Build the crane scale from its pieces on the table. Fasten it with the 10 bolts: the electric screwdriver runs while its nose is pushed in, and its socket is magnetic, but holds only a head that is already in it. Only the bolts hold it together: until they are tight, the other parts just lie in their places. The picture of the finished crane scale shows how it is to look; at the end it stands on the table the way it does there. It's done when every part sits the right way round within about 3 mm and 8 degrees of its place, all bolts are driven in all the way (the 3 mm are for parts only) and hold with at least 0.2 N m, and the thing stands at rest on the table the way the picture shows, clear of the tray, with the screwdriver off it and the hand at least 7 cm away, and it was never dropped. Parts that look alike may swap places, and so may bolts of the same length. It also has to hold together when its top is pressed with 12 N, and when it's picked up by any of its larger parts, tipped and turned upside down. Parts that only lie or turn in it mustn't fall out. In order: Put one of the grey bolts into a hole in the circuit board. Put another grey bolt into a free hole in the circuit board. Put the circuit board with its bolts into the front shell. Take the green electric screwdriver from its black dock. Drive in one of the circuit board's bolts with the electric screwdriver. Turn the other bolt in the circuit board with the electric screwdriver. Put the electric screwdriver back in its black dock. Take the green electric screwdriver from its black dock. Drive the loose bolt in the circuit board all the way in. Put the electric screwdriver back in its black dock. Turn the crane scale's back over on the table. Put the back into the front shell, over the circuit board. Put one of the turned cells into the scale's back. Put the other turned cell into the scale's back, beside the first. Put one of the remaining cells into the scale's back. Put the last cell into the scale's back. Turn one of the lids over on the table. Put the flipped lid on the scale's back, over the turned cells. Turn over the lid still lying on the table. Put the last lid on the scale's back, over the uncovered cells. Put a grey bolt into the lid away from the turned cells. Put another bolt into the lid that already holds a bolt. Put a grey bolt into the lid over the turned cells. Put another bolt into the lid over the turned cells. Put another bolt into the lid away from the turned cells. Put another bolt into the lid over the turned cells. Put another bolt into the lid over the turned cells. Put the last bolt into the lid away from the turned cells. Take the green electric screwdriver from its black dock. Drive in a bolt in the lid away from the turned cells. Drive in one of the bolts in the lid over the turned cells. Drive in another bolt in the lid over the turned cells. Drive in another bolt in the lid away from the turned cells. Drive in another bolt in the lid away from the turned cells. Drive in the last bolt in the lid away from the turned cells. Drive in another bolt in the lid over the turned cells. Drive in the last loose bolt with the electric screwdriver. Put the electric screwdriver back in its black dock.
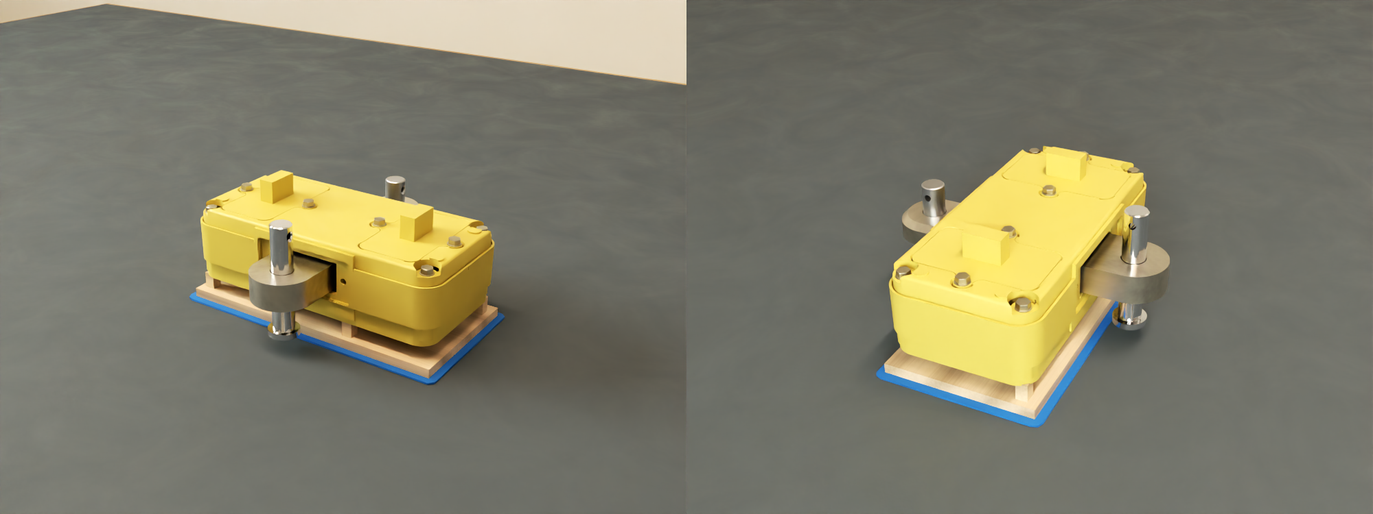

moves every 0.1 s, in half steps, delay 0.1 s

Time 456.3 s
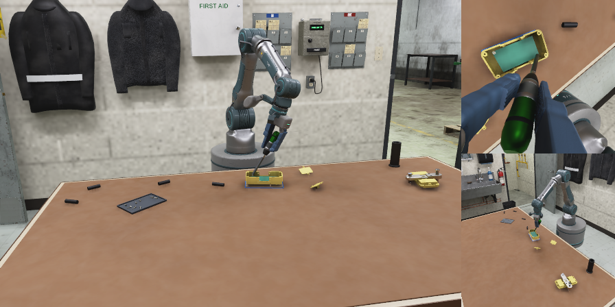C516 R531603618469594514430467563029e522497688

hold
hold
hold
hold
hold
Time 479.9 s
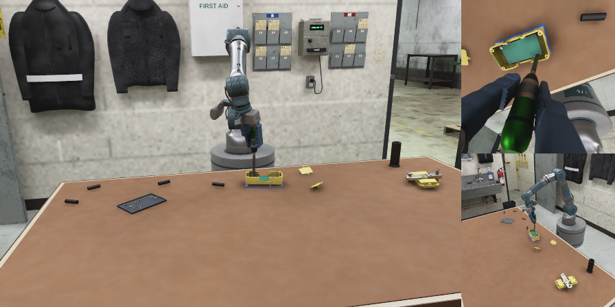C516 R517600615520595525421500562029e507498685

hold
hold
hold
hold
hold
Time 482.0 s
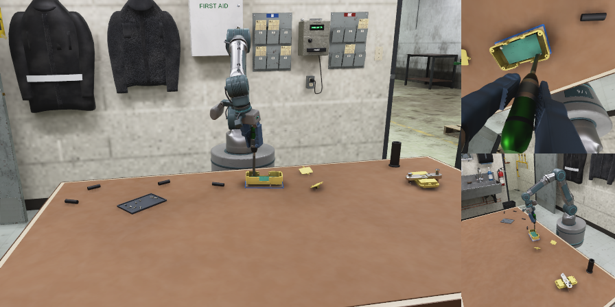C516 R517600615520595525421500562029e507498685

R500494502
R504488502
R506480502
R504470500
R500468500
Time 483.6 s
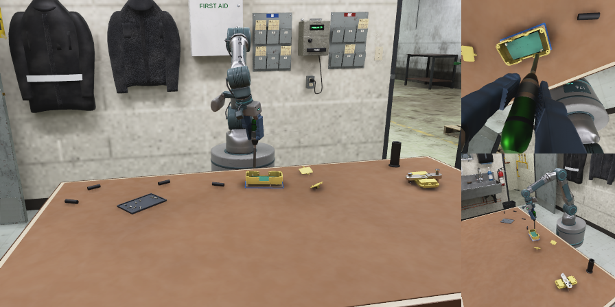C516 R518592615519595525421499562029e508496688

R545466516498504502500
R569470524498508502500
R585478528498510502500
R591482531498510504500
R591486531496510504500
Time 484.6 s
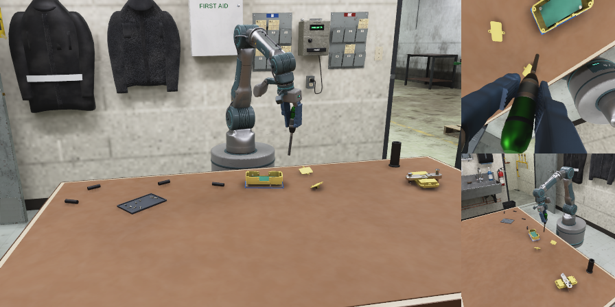C516 R560582627514597518432497573029e517493701

R599490529496510498500
R597492529498510498500
R597494529498510498500
R597492527498510498500
R599488527498510498500
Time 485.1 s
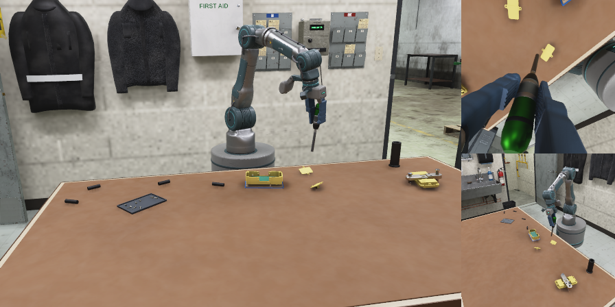C516 R585581635515598514439498579029e523493702

R599486527498510496500
R601488527498510496500
R601490529498510496500
R603490529498510496500
R601488529500510494500
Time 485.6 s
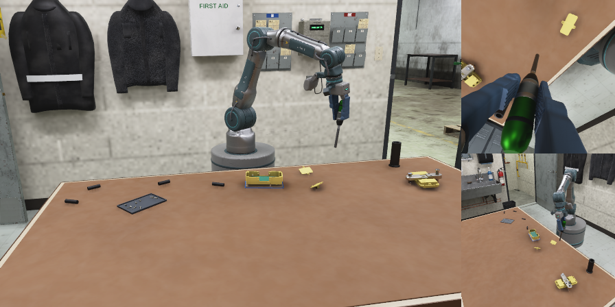C516 R612579642517598511447500585029e533496700

R601488529500510494500
R601490529500510494500
R601490529500510496500
R601490529500510494500
R601486529502510494500
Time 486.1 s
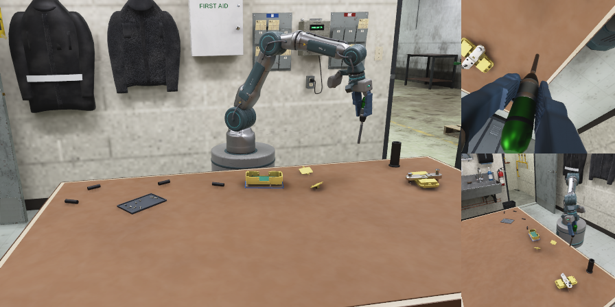C516 R638577649520598509455501589029e546501697

R597484529502510494500
R597484529502510494500
R599484531502510492500
R598484533504510492500
R591484531504508492500
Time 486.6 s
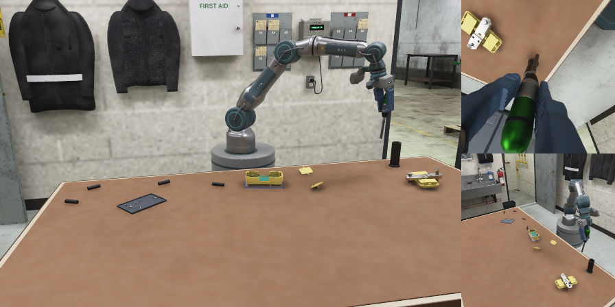C516 R664574656525596510463500593029e563511695

R577486526502508494500
R555490519
R531494512500504496500
R512496505
hold
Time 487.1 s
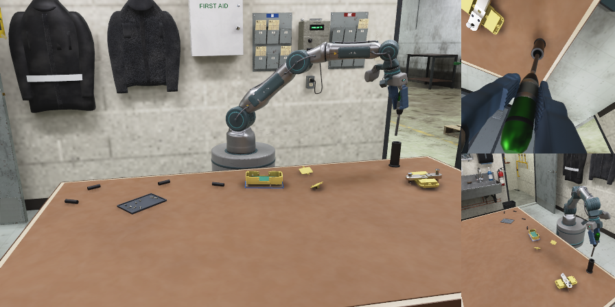C516 R680572661528596510468499595029e576522694

hold
hold
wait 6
R500502504
R502510504
R506520504
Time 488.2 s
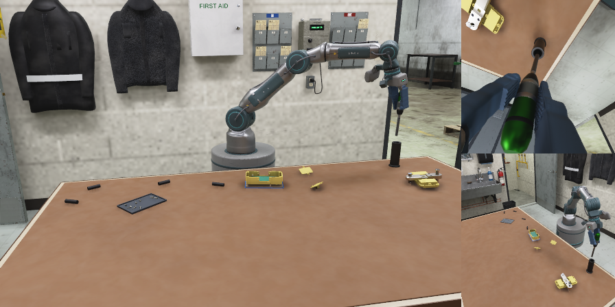C516 R680573661529595510469500595029e576522694

R506528504
R502540504
R498552502
R498560500
R500566500
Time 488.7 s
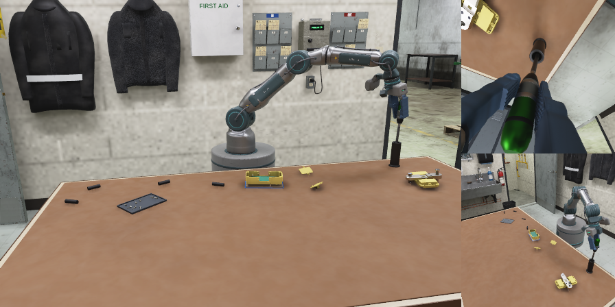C516 R681584662529595510468500595029e576522694

R500566500
R500560500
R498548500
R498538500
R498524502500500500500
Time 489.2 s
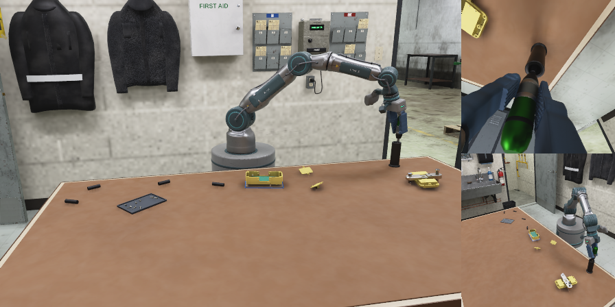C516 R682601661529595510468500595029e577524694

R498514502
hold
R498498502
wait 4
R498500502
R498506502
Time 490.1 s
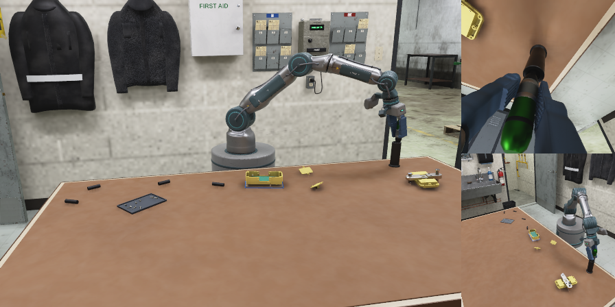C516 R682604661528595510468499595029e578524693

R498510500
R498514500
R500498500
hold
hold
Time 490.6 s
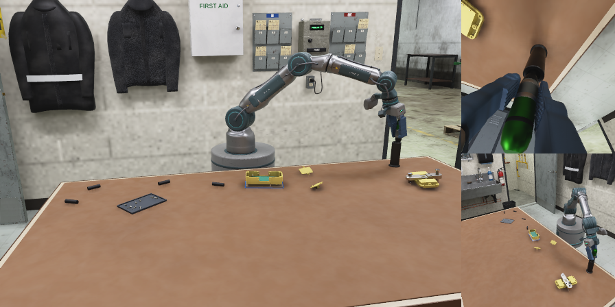C516 R682604661529595510468500595029e578524693

hold
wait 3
R496498502
R496498500
R498500498
R500500498
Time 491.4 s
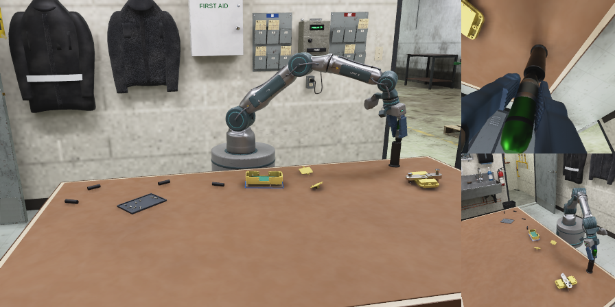C516 R682604661529595510468499595029e578524693

R502500500
R502500502
R502500504
R502500506
R500500508
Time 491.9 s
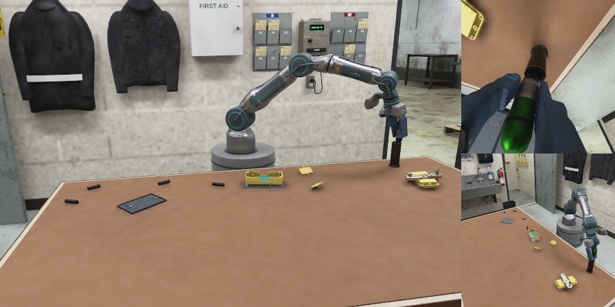C516 R682604661528595510469499595029e579525693

R498500508
R494500506
hold
R492500502
hold
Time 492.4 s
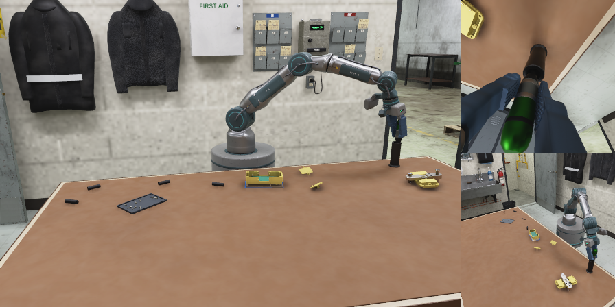C516 R682604662529595510468500595029e578524694

R494500500
R496500498
R496500496
R498500496
R502500498
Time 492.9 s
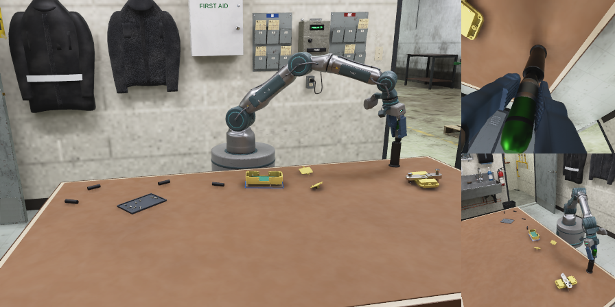C516 R682604661529595510468499595029e578524693

hold
R504500502
hold
R502500504
R500500506
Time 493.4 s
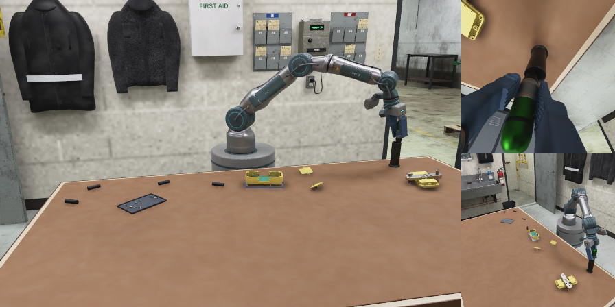C516 R682604661528595510469499595029e579525693

R500500508
R498500508
R496498504
hold
hold
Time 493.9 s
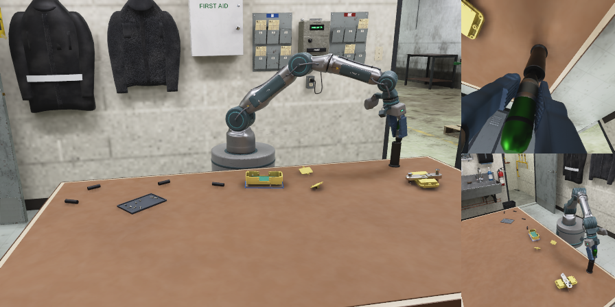C516 R682604661529595510468500595029e578524693

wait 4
R498500502
R498502502
R498506502
R496508502
R496512500
R498514500
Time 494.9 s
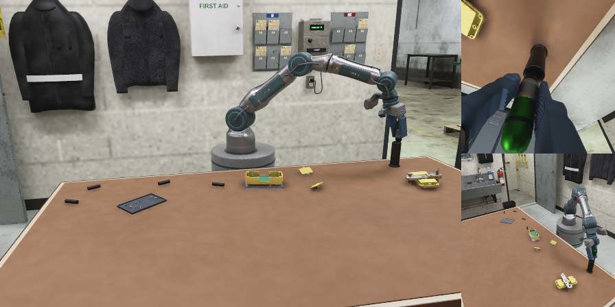C516 R682604661529595510468500595029e578524693

R498496502500500502500
hold
hold
hold
hold
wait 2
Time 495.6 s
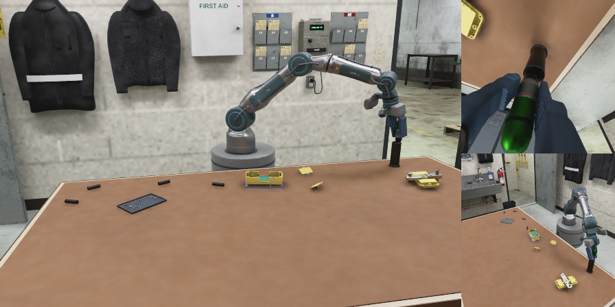C516 R682604661529595510468500595029e578524693

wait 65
R498496500
R498494500500500502500
hold
R496492502
R494492502
R494494502
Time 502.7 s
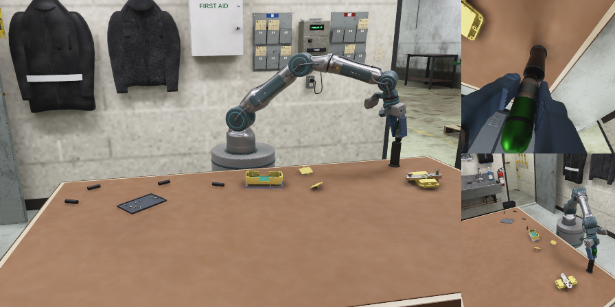C516 R682603661528596510468499595029e578525693

hold
hold
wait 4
R498498504
R498502504
R498504504
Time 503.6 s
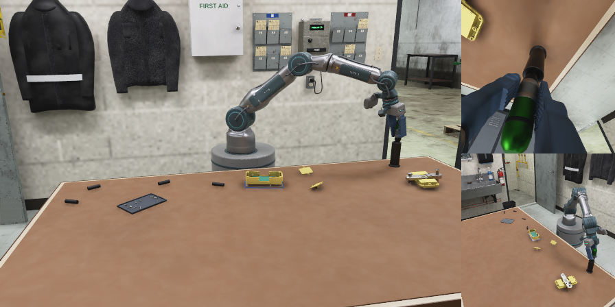C516 R681604661528595510468499595029e578524693

R498504502
R498502502
R498504502
R498504502
R500504502
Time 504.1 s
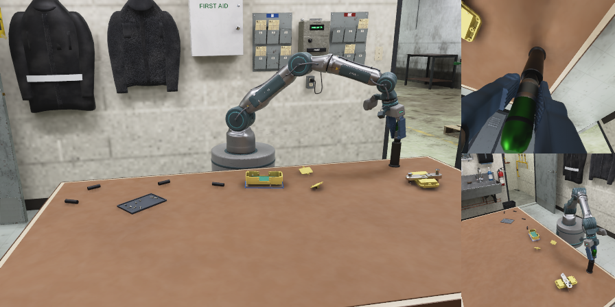C516 R681606661528596510468499595029e578524693

hold
hold
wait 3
R502502502500498498529
hold
hold
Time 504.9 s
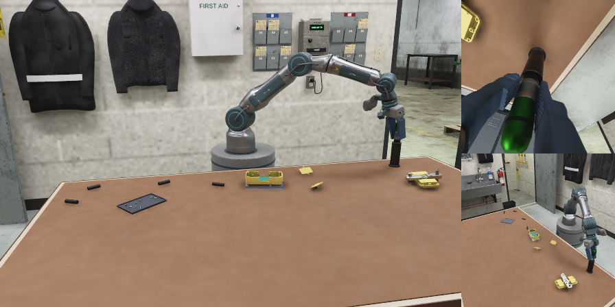C516 R681606661528595510468499595029e578524693

hold
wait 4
R498496502
R498496504
R496492506
R496480508
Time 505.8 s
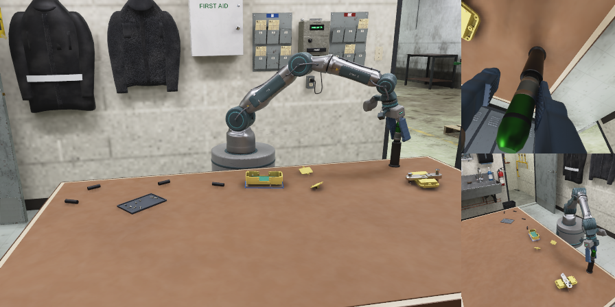C516 R681606662528595510468499595058e578524693

R495462510
R500438508
R500420504
R498414502
R494420500
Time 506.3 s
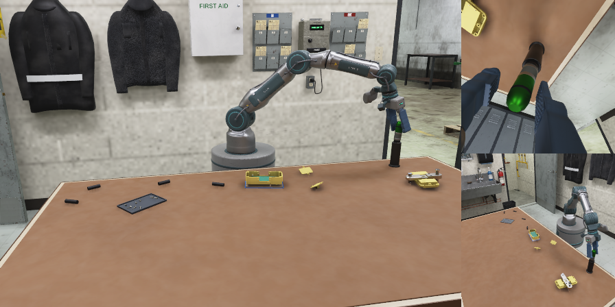C516 R681595663529595510468500595058e576522695

R496438500
R500460500
R500482500
hold
R498496502
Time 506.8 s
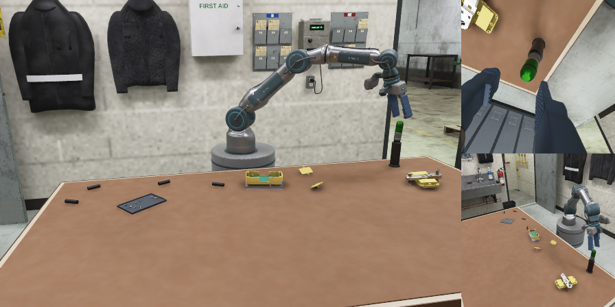C516 R681581663528595510468499595058e575521695

hold
hold
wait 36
R494500500500504500500
R482502495502508502500
R462506490502514504500
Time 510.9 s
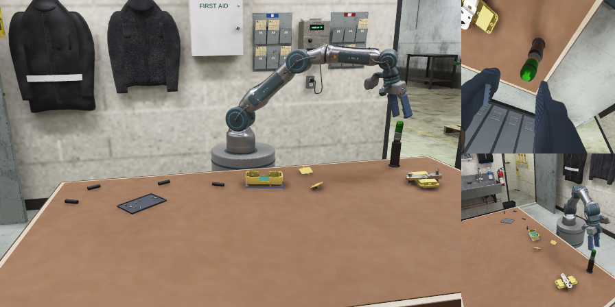C516 R680581662528595510469499595058e575521695

R439512481502524504500
R421516476502532506500
R407518471502536508500
R401520469501540510503
R398520467501540510500
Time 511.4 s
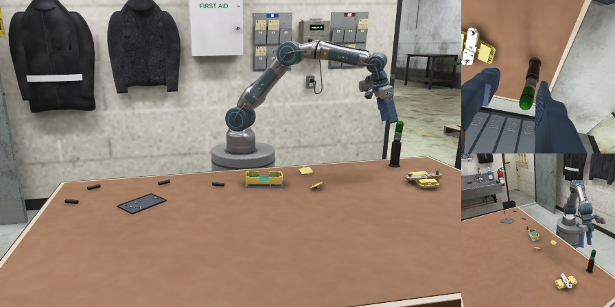C516 R664585657526596506491497600058e564511696

R398520465501540510500
R399522469503540510500
R399524471503540510500
R397524473502540508500
R395520473502538508500
